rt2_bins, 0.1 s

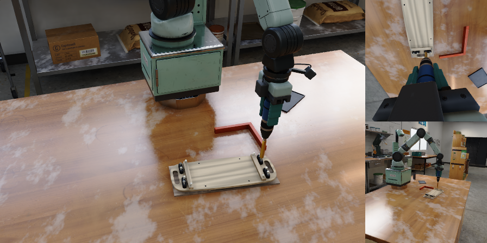R 458 112 950, -1 0 -100, -100 2 1, 37. Camera 1178 -361 1541, -77 24 -59, 30 95 0

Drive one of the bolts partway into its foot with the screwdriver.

0 128 128 128 128 128 128 182
